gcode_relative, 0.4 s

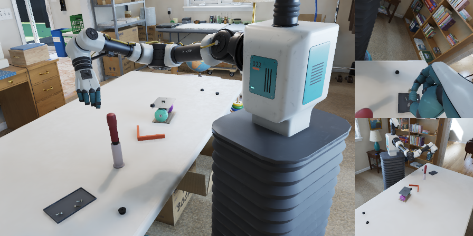R 393 -445 295, 0 2 -100, 23 97 2, 0, tips 19 38 106, 19 52 108, 6 45 63, -10 43 56, -22 42 51. Base. Camera 700 468 682, -52 -74 -43, -80 59 -4

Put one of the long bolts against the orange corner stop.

G91 G1 X1.3 Y-0.1 Z-0.1
M100 (base) -28.6 -9.9 0.0
